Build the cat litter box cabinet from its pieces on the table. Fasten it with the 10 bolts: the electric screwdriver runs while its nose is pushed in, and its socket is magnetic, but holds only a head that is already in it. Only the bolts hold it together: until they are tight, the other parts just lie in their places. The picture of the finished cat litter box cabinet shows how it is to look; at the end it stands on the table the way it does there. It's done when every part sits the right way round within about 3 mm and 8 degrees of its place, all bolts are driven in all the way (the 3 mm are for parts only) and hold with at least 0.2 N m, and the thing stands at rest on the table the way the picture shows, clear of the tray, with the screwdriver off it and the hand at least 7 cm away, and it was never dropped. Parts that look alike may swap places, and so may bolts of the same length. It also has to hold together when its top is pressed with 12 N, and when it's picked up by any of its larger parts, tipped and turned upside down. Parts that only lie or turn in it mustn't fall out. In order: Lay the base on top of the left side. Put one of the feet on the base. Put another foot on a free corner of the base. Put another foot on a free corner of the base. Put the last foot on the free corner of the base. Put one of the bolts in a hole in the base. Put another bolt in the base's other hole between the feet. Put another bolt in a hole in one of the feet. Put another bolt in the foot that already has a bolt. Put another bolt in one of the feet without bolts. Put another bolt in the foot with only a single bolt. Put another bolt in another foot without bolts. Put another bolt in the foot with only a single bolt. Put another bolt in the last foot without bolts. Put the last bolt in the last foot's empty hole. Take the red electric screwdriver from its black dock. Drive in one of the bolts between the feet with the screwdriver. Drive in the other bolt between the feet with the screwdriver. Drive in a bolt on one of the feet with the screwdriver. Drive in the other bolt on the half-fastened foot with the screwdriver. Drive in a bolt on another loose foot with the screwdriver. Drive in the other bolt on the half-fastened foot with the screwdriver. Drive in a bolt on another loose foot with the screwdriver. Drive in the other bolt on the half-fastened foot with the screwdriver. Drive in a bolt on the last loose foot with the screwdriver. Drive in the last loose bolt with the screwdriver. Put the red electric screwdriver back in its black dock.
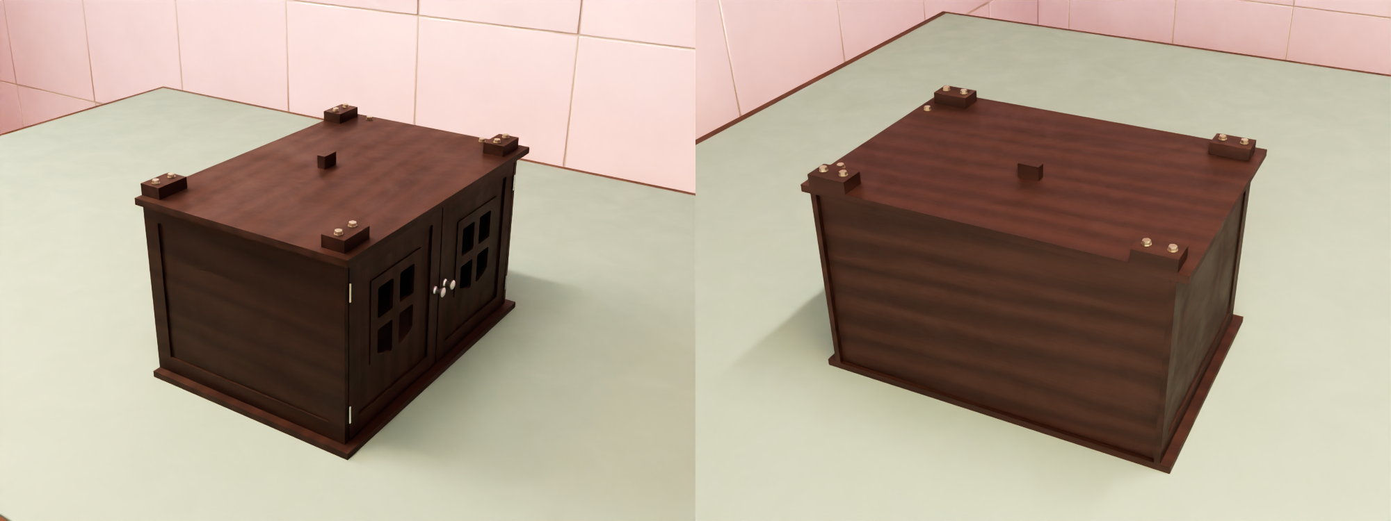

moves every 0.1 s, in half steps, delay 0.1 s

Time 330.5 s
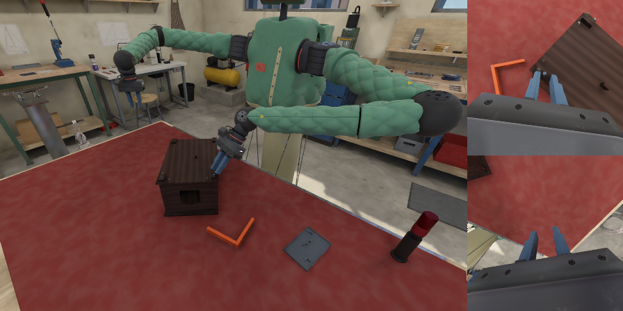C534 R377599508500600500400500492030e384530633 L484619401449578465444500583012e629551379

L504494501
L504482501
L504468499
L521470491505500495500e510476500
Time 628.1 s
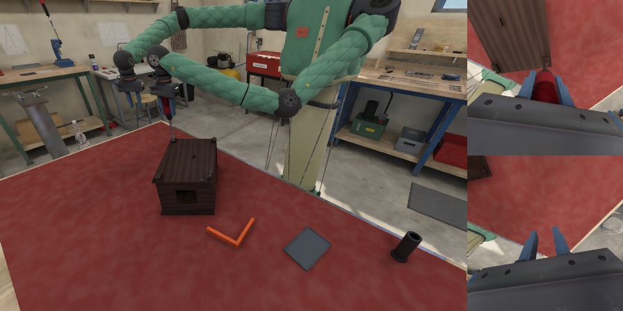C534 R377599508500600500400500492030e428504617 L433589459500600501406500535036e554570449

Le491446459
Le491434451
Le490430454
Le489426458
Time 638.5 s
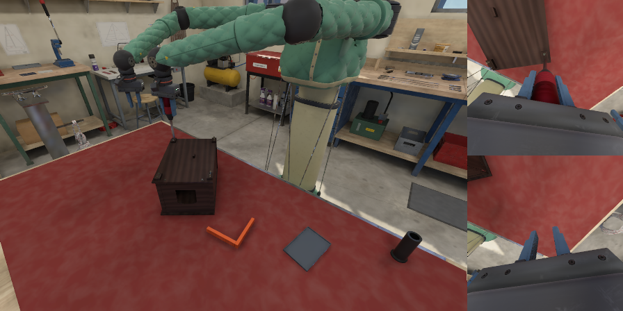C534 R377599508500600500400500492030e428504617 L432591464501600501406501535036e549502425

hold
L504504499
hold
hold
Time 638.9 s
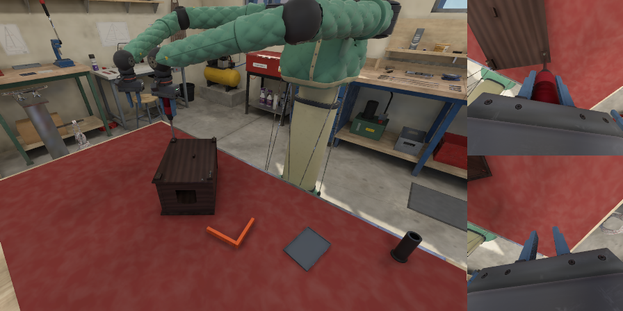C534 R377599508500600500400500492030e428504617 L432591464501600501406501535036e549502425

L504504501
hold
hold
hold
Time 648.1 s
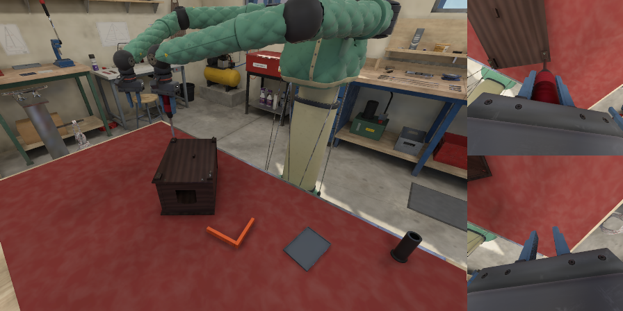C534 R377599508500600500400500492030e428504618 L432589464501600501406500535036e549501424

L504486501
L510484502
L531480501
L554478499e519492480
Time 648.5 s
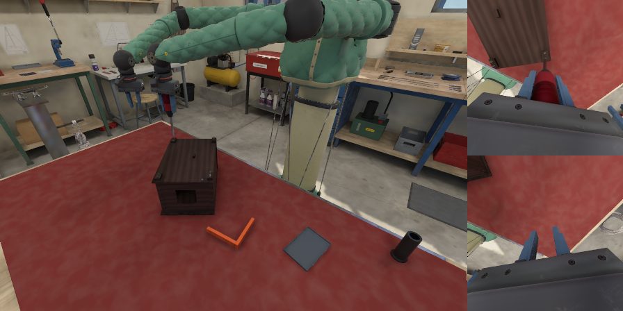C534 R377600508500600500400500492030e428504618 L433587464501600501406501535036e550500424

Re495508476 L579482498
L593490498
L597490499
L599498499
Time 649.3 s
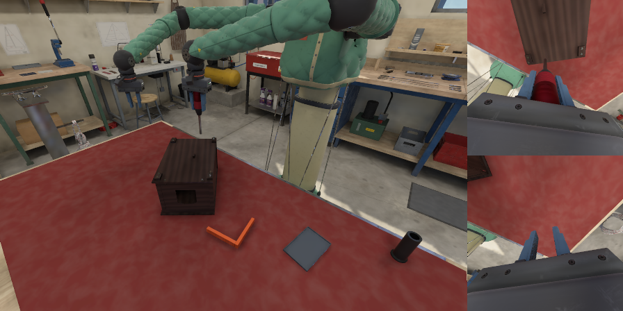C534 R377600508500600500400500492030e428504618 L466585463500600501406500535036e572491403

L555504501
L535506500
L518502500
hold
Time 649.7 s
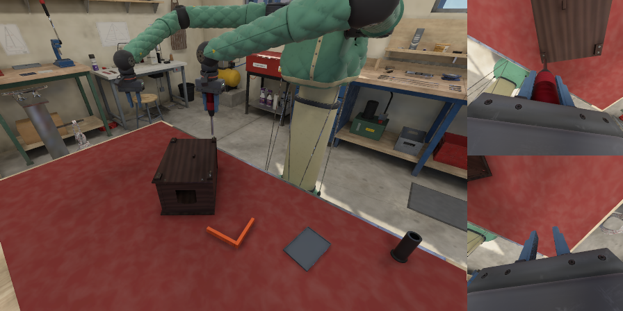C534 R377599508500600500400500492030e428504617 L478586463501600501406500535036e579490398

hold
hold
hold
hold
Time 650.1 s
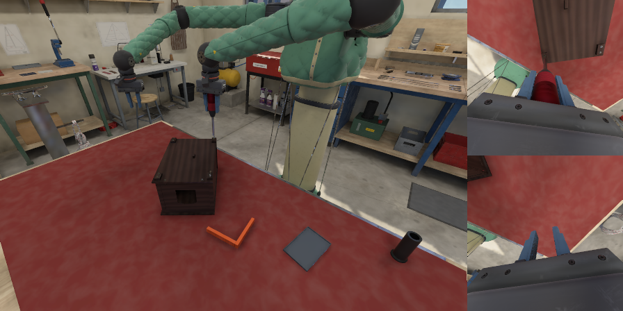C534 R376600508500600500400500492030e428504617 L478587463501600501406501535036e580490398

hold
hold
hold
hold
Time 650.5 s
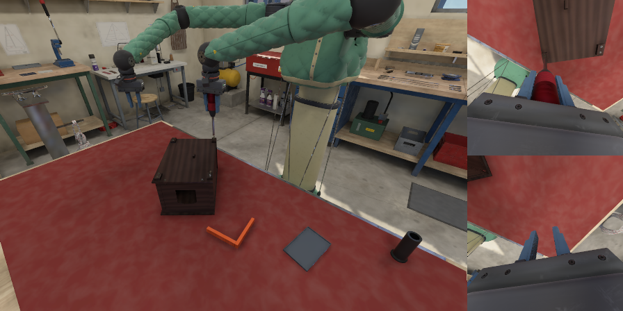C534 R377599508500600500400500492030e428503617 L478587463501600501406500535036e580490398

hold
hold
hold
hold
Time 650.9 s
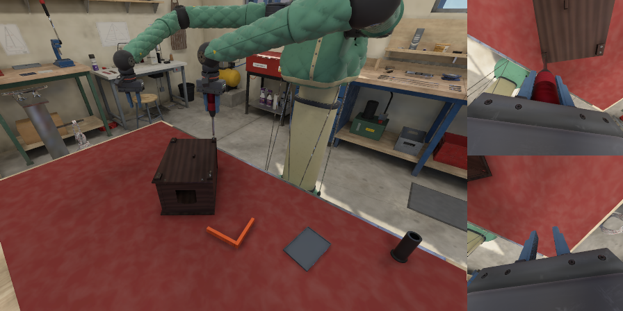C534 R377600508500600500400500492030e428504617 L478587463501600501406500535036e580490398

hold
L504496501
L502502509
L503506515
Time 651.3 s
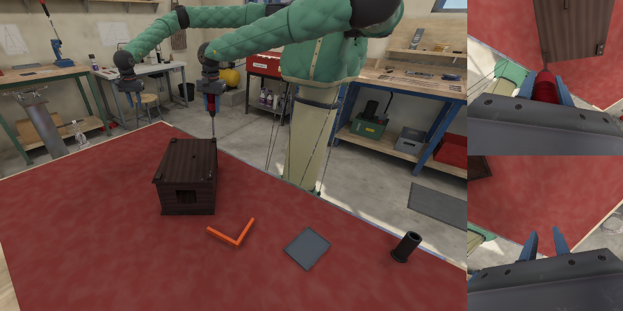C534 R377599508500600500400500492030e428503617 L478587463501600501406500535036e580490398

L503508513e481512512
L504506507
L503502503
L504500501
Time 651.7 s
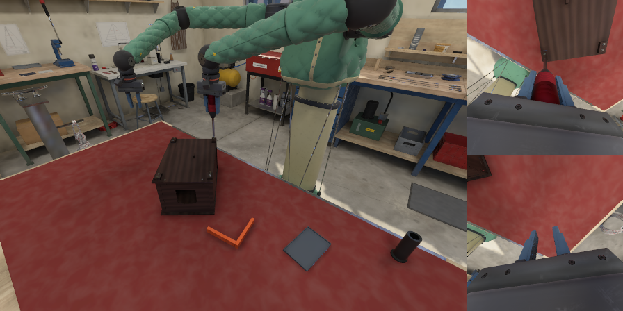C534 R377600508500600500400500492030e428504618 L478589465501600501406501535036e578491399

L504500501
hold
L504498499
L503498495
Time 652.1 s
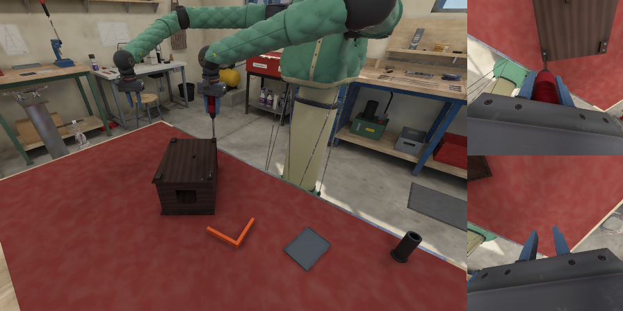C534 R377599508500600500400500492030e428504618 L478590465501600501406500535036e578491399

L505498495
hold
L505496503
hold
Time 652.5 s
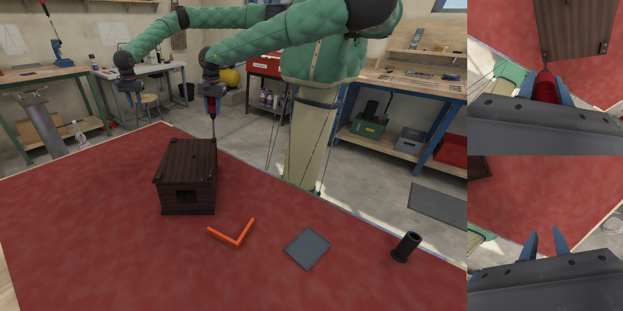C534 R377600508500600500400500492030e428504617 L479590464501600501406500535036e579492399

L503496505
L501496502
L500496502
L500496498
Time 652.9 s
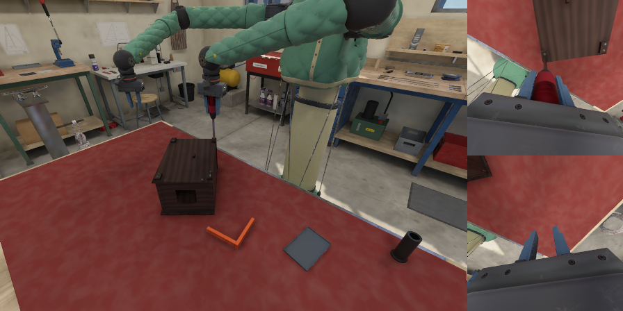C534 R377599508500600500400500492030e428504618 L479590465501600500406500535036e578492399

L501496496
L503496497
L505496497
L506496499
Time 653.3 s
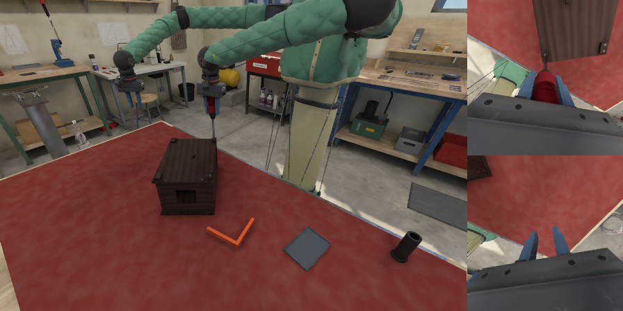C534 R377600508500600500400500492030e428504617 L478590464501600501406501535036e578492399

L506498501
L503498503
hold
hold
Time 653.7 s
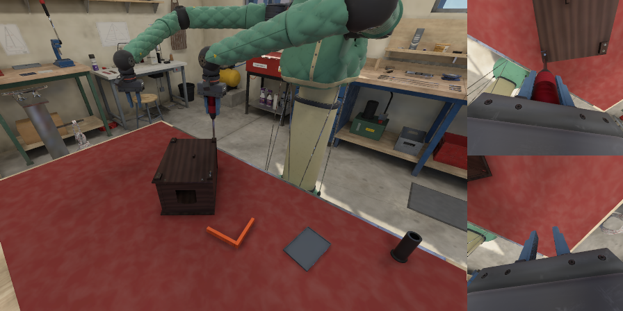C534 R377599508500600500400500492030e428504618 L479590464501600501406500535036e579492399

L504498501
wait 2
L504500501
L504502501
hold
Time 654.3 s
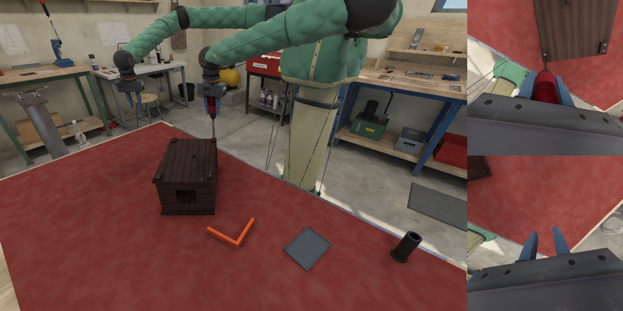C534 R377599508500600500400500492030e428504617 L479590465501600501406500535036e579492399

L502502500
L502502500
L504504501
hold
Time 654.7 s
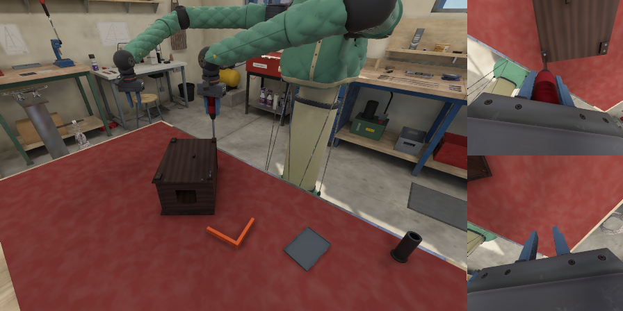C534 R377599508500600500400500492030e428504617 L478590465501600501406501535036e578492399

hold
hold
hold
L504504501
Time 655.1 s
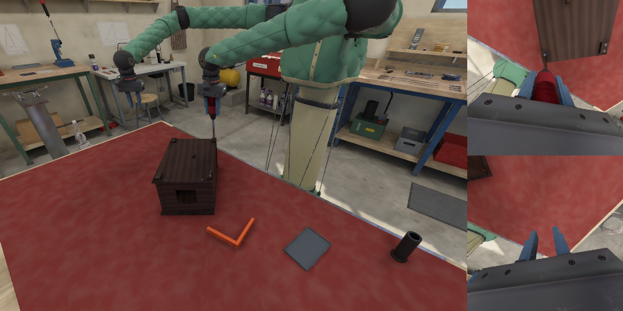C534 R377599508500600500400500492030e428504617 L479591465501600501406500535036e578492399

hold
hold
hold
hold
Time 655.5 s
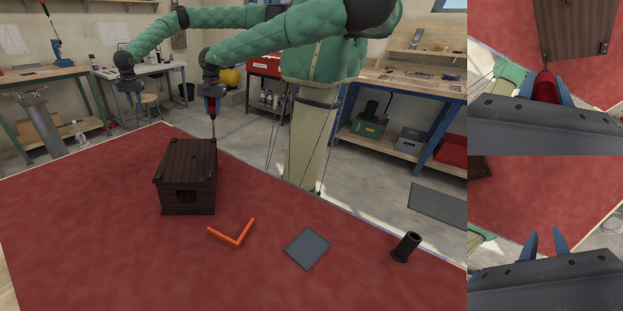C534 R377599508500600500400500492030e428504617 L479591465501600501406500535036e578493399

L504504501
hold
hold
hold
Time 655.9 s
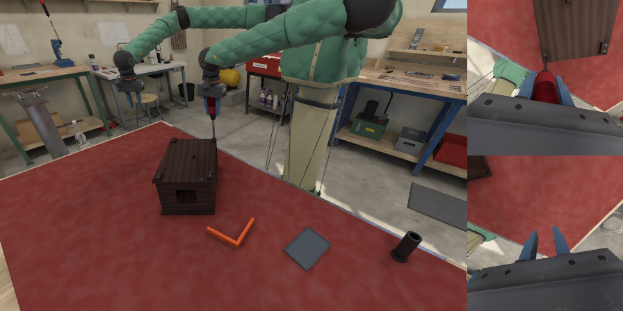C534 R377599508500600500400500492030e428504617 L479591465501600501406500535036e578493399

hold
hold
hold
hold
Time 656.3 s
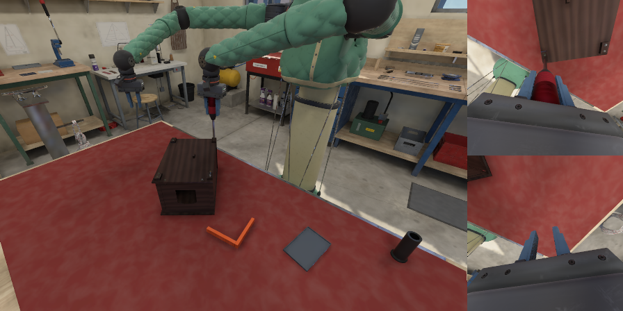C534 R377599508500600500400500492030e428504617 L479591465501600501406500535036e578493399

hold
L504504501
hold
hold
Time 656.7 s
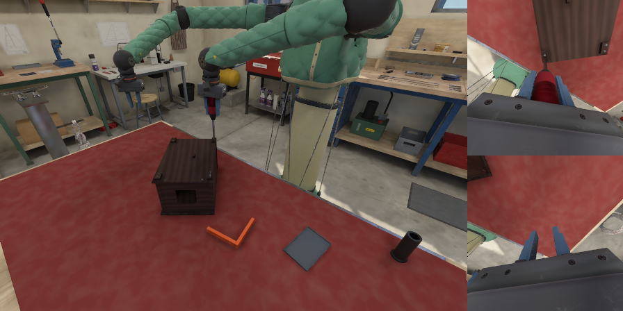C534 R377599508500600500400500492030e428504617 L479591465501600501406500535036e578493399

hold
hold
L504504501
hold
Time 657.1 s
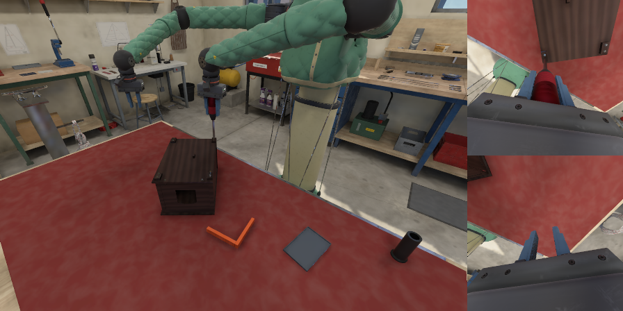C534 R377599508500600500400500492030e428504617 L479591465501600501406500535036e578493399

hold
hold
L504504501
hold
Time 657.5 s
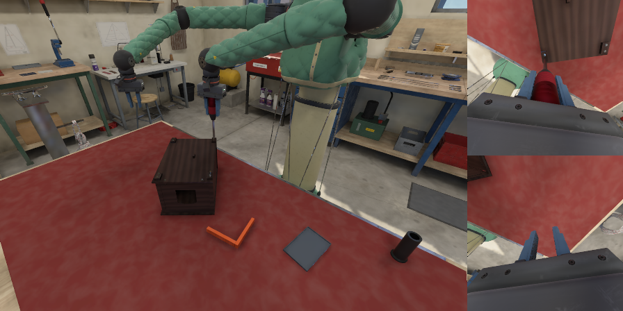C534 R377599508500600500400500492030e428504617 L479592465501600501406500535036e578493399

hold
hold
L504504501
hold
